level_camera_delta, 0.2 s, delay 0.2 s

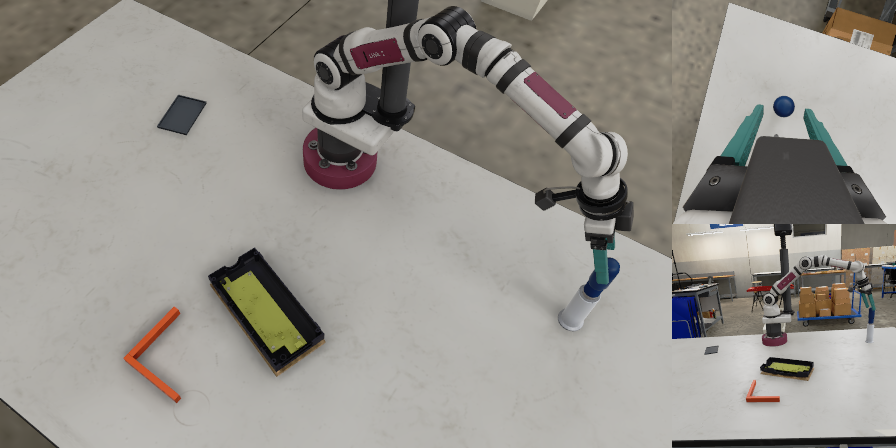R 445 864 518, 35 93 -14, -38 1 -92, 60. Camera 1086, 0 83 56, 100 0 0

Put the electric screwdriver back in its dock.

R489471505500500501500
